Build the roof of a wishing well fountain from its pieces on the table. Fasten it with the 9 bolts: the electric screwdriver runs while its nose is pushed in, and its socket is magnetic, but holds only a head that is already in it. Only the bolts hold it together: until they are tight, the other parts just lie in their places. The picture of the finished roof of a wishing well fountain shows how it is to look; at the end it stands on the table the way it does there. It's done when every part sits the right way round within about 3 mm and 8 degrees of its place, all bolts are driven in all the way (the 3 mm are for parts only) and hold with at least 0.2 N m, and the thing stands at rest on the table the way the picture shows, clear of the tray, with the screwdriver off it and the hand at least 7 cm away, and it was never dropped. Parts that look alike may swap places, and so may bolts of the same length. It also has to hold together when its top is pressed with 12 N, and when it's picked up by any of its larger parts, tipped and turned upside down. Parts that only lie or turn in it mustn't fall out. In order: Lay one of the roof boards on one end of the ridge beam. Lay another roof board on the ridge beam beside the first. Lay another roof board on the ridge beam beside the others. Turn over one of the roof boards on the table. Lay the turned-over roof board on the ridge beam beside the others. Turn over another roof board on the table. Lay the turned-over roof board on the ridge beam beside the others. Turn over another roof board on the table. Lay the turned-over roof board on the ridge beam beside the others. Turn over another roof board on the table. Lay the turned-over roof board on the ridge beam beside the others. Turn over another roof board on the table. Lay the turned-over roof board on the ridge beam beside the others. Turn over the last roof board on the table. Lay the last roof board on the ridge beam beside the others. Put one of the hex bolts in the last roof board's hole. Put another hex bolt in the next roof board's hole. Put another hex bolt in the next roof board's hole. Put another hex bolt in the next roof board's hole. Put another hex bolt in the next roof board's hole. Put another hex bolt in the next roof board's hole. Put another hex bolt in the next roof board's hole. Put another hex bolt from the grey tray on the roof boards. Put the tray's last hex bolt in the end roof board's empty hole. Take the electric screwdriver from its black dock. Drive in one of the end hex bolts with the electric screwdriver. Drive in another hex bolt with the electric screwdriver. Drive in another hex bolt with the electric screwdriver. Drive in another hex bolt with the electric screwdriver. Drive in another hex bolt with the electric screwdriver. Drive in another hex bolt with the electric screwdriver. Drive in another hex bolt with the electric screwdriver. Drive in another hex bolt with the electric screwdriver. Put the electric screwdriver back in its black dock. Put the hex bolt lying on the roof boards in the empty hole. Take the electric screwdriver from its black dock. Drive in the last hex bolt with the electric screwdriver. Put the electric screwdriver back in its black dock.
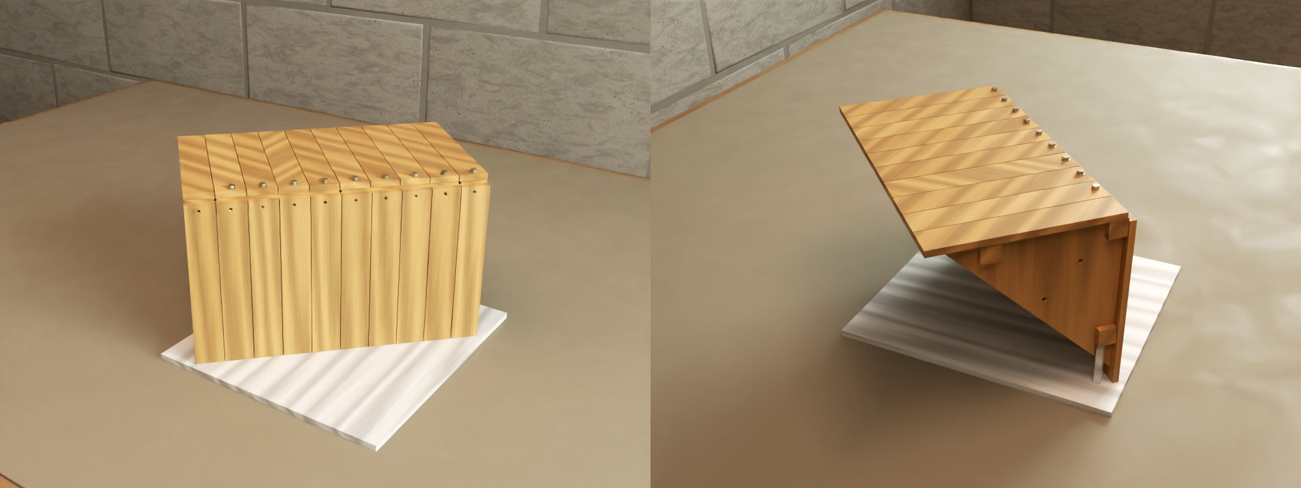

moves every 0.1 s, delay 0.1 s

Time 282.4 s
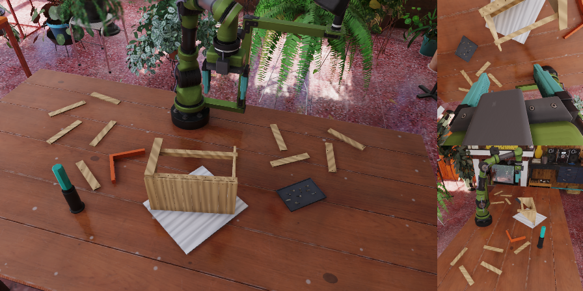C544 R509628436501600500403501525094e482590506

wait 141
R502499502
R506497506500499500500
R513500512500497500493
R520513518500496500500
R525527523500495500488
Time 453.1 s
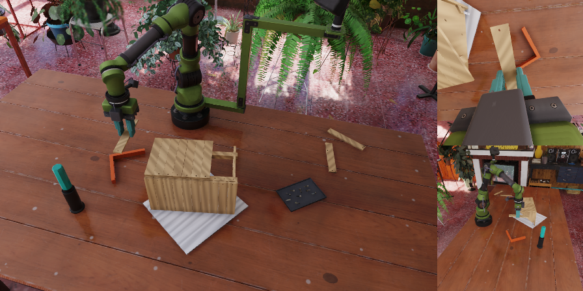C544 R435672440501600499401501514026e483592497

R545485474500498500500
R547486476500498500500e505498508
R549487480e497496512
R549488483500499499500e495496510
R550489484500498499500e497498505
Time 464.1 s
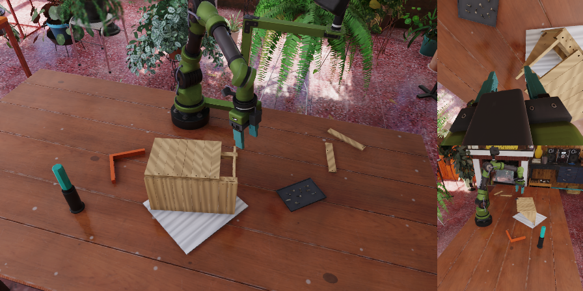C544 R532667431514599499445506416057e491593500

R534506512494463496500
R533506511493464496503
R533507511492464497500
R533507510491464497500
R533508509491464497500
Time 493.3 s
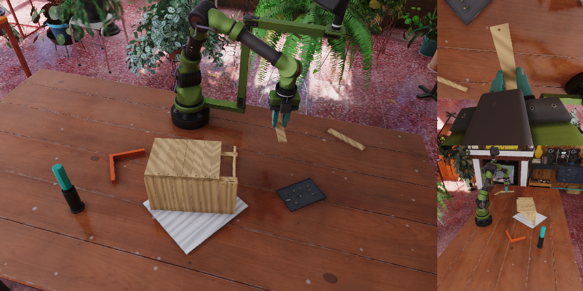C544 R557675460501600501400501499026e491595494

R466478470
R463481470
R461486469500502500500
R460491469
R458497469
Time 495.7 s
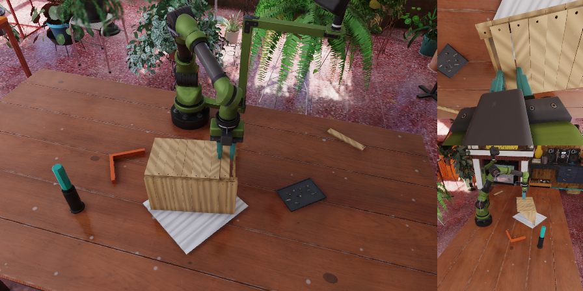C544 R512676420500600500400500506026e476597486

hold
hold
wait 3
R499500499
hold
R499500499
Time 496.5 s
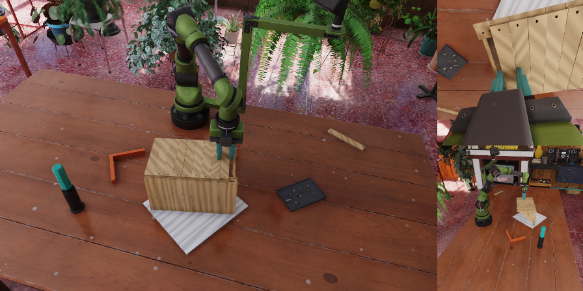C544 R511676420500600500400500506026e476597486

hold
hold
hold
hold
R500500500500500500514
R500500500500500500505
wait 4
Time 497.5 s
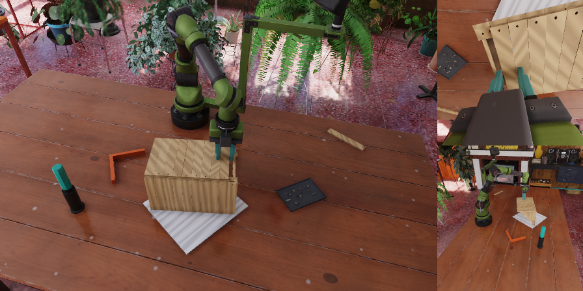C544 R511676420500600500400500506031e476597486

R500497500500500500506
R500490500
R500484500500500500513
R500483501
R500486501
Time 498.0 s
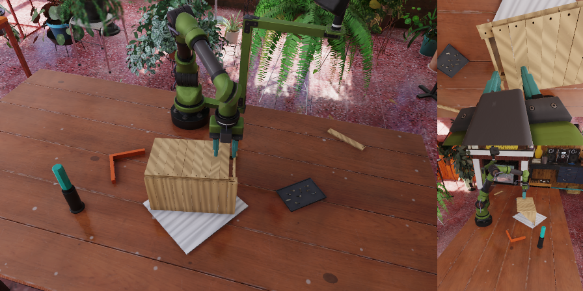C544 R511671420500600500400500505044e476596487

hold
hold
hold
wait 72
R500497501
R501486505500499499500
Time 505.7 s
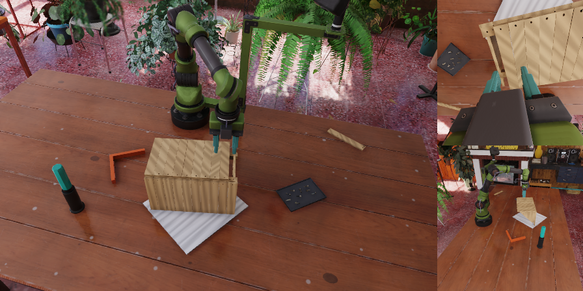C544 R511669420500600500400500506044e476596488

R503475511
R505468521498498498500
R507465530497497496500
R509464536497496496500
R511465538497496496500
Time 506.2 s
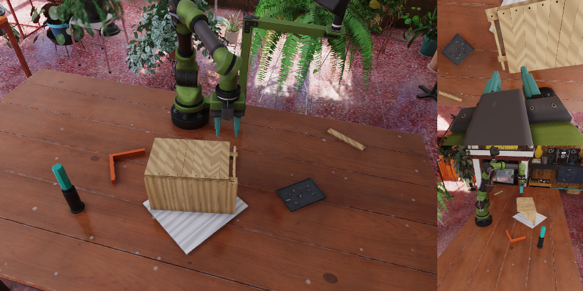C544 R513653431505600497400505502044e477590505

R510466538497496496500
R509466538498496495500
R510465539498495495500
R512464539497496496500
R512464540497496496500
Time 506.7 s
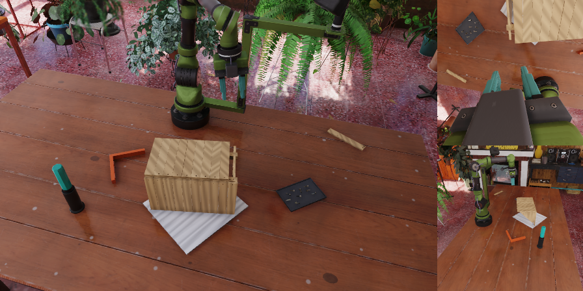C544 R517634452514599492401514493044e481589530

R511465541497496496500
R512465540497496496500
R512466539497496496500
R511467539497495495500
R512468540498495495500
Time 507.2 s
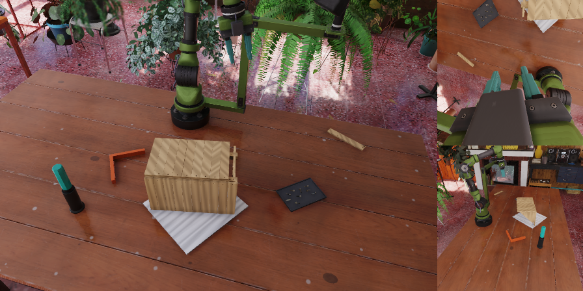C544 R523616474523596487403521484044e481593548

R515467542499496494500
R517467544500495493500
R517470544501495493500
R518473544503495492500
R520474544504495491500e497503507
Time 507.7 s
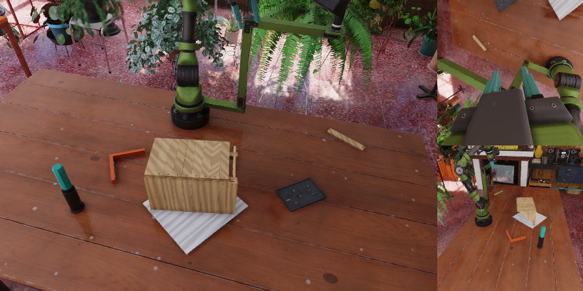C544 R530599498536593489409532475044e477595555

R523476545505494490500
R525480546506494489500
R525486548506494490500e497505510
R525496549505493492500
R523507548505493495500e499511519
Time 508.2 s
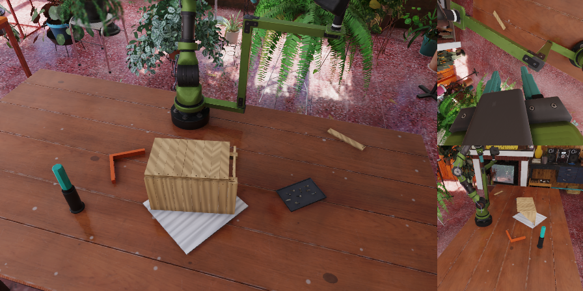C544 R542588527553585505420551469044e476598560

R519519544504494499500
R514529540503494503500
R511538534501495506500
R509543530500495508500
R510547523500495509500
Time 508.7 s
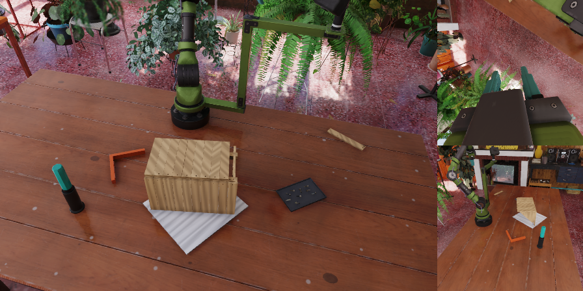C544 R549603547547587513420549464044e476607573

R512549517499495509500
R516550510497495508500
R520548503496495506500
R524545495496496505500
R527543489495496504500
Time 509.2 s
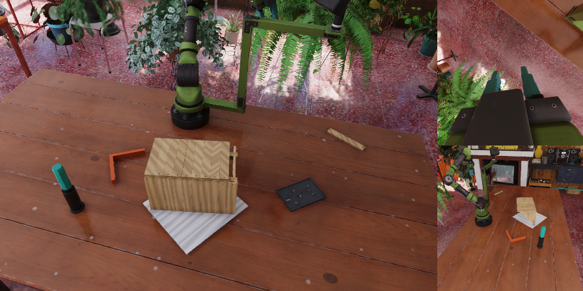C544 R557629553534593512418535454044e483617582

R530541483494496502500e533521508
R531539479493497501500
R532536477493497500500
R532533476493497500500
R532532474493497500500
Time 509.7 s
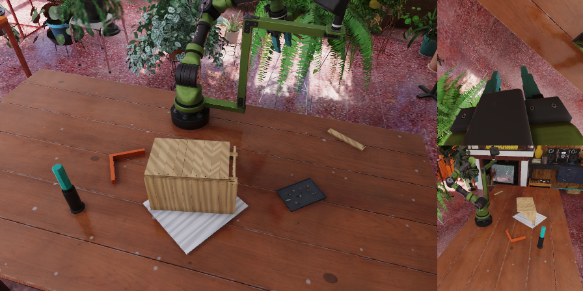C544 R576653543530595502421526445044e502627585

R533532473493497499500e535525495
R534532473492497499500
R534533473492496500500e528517490
R533534473493496500500e523507487
R533534472493497500500e520502484
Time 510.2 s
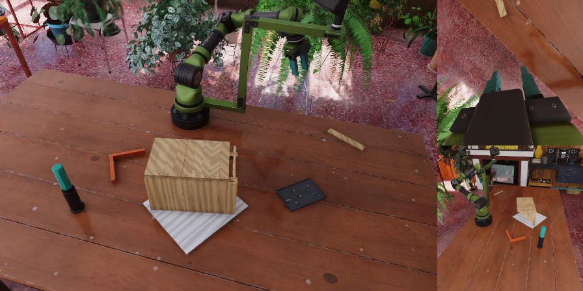C544 R593669530530595492424519438044e519637580

R533533472492497500500e521504483
R533532472493497499500e522506481
R533533472493497499500e522507479
R532533473492497500500e521504477
R532531475492497500500e521506476
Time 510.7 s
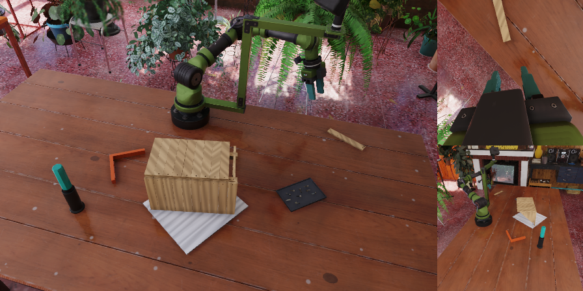C544 R612691514530593480427509432044e531640570

R531529476493497500500e520508475
R528529478494497500500e519508475
R524526482495497500500
R516522488496498500500e510509486
R509517493
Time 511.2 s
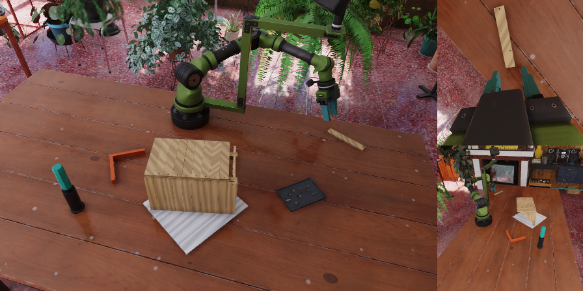C544 R625705504530591472430501428044e542645558

R505508498499499499500e502499496
hold
hold
hold
hold
hold
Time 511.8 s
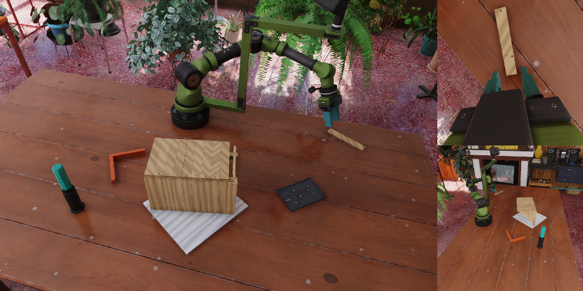C544 R627708503531591472431501428044e542645557

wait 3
R501503499
R504513495e504505493
R507522492e507506488
R506522495
R503517498
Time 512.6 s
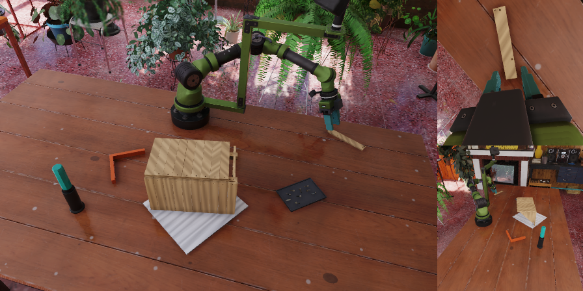C544 R629715501531591472431501428044e545648553

R501509499
hold
hold
R500500500500500500477
hold
hold
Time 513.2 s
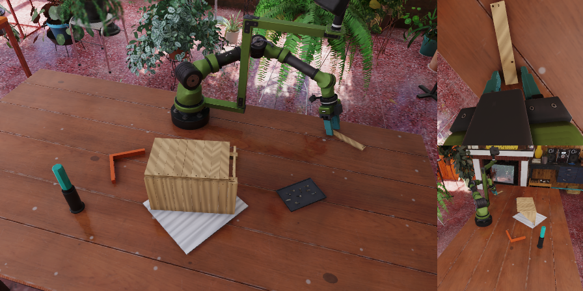C544 R629718501531591471431501428044e545649553

hold
hold
hold
R497500501
R488500503500500500493
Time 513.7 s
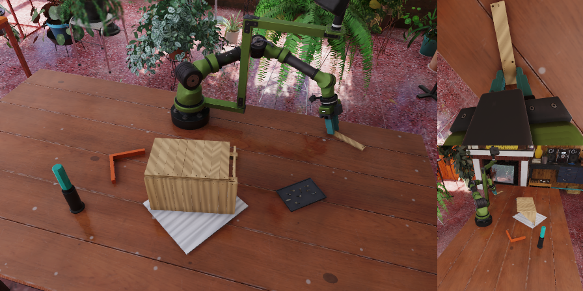C544 R628718501531591471431501428026e545649554

R480501505
R474501506500500500504
R471501506
R470500506
R471500506
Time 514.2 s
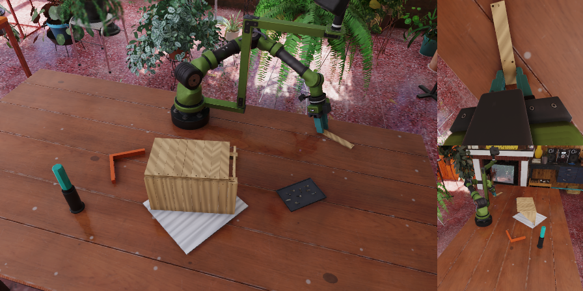C544 R615718503531591471431501428026e537641562

R472500507
R472500507
R472501507
R474501506
R481501505
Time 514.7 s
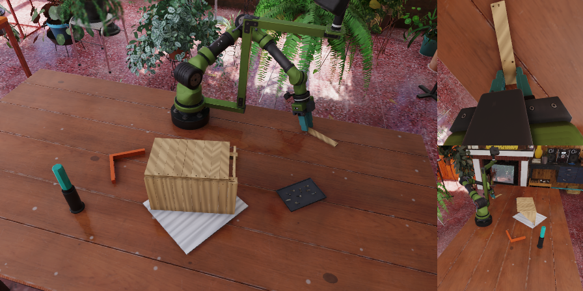C544 R600718506531591471431501428026e529633568

R488501503500500501518
R494501502
hold
hold
hold
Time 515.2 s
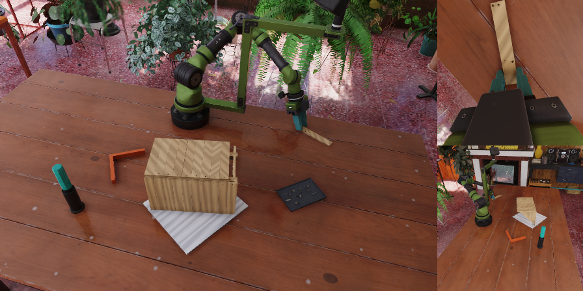C544 R597718507531591471431501428044e527631569

hold
R500497499
R500488499
R500482501
R500488501
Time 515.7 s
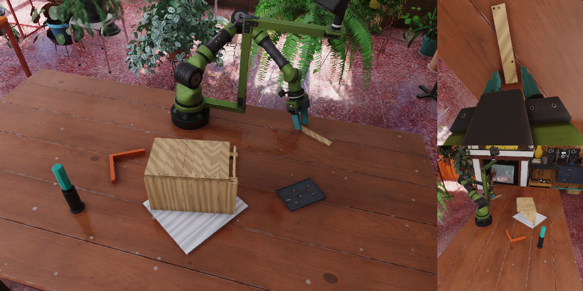C544 R597714507531591471431500428044e526629569

hold
hold
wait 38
R500498500
R501491499501499502500
R501484499503497505500
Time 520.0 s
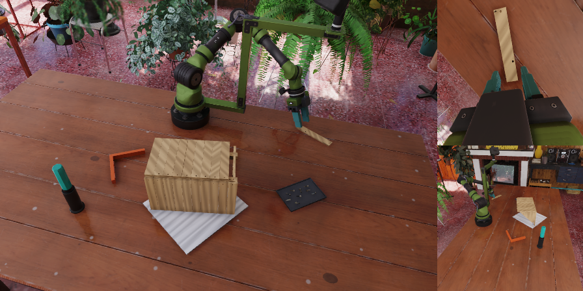C544 R597713507530591471431500428044e525628569

R501487499508493510500
R501495499513490515500
R501500499514489517500
R501501499513490515500
R501501500510492511500
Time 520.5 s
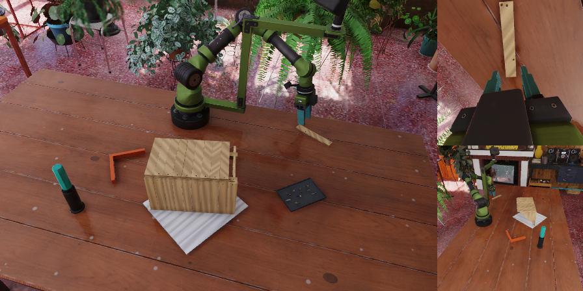C544 R597709506510599491443499418044e534625553

R500502500507495507500
R500502500504497504500
hold
hold
hold
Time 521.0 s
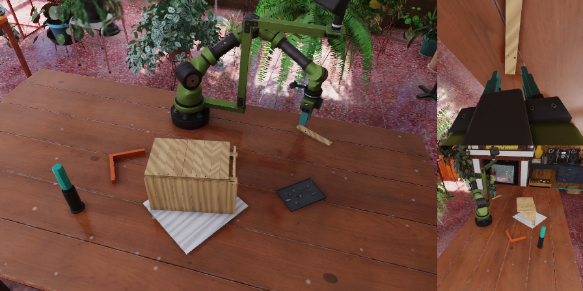C544 R597709506500600500449500414044e537626548

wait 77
R497505503
R494511507
R492516509
R491519509
R492518507
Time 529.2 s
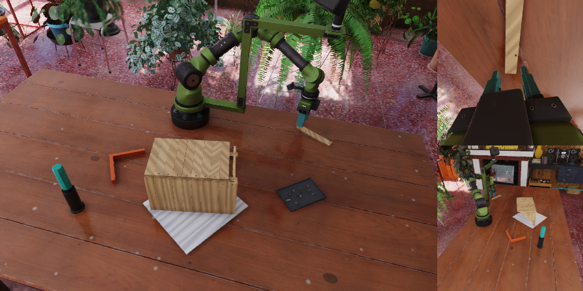C544 R595714509500600500449500414044e536627551

R496515504
R498509501
R499504500
hold
R500500500500500500477
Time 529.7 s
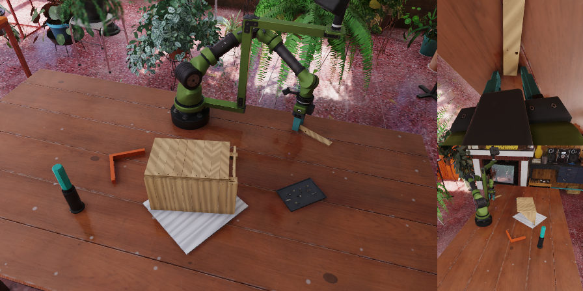C544 R593720510500600500449500414044e537628552

hold
hold
hold
hold
hold
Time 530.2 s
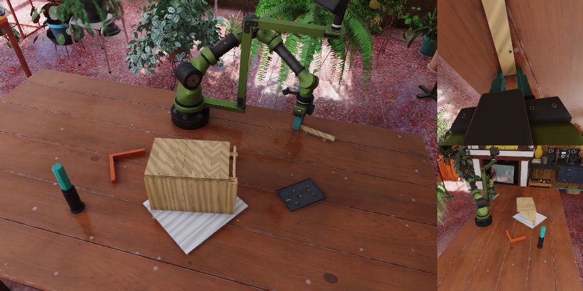C544 R593720510500600500449500414026e537628552

R500500500500500500493
hold
R500500500500500500504
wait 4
R500496501
R501483501
R503471504
R508463512
R512460520
R514460526
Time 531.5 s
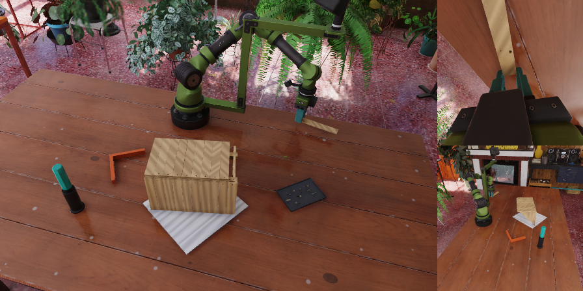C544 R595707514500600500449500414026e532623554

R511461530500501500500
R503461531
R492461530500502501500
R483460528500502502500
R476461526500502502500
